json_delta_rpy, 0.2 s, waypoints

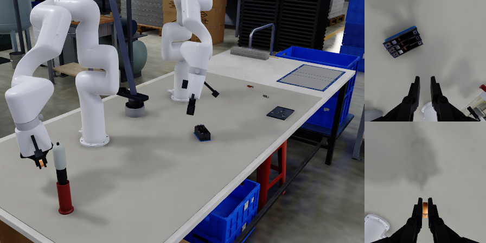R 150 -661 86, 1 16 -99, -45 -88 -15, 10. L 375 -54 142, 3 -30 -95, 49 -82 28, 21. Camera 1234 -1351 788, -52 75 -41, 82 58 2

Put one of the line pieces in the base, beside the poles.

{"right": {"position": {"x": 4.5, "y": 50.7, "z": 8.6}, "rotation": {"roll": 7.7, "pitch": 1.8, "yaw": -8.9}, "grip": 0.00}, "left": {"position": {"x": 3.6, "y": -23.1, "z": 14.2}, "rotation": {"roll": -9.1, "pitch": -4.6, "yaw": -12.2}}}
